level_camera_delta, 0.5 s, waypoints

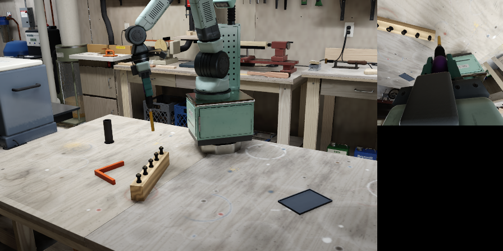R -169 324 1449, 16 99 2, -19 1 98, 35. Camera 627, -1 31 95, 100 3 0

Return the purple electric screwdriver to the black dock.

R384492632503435496465
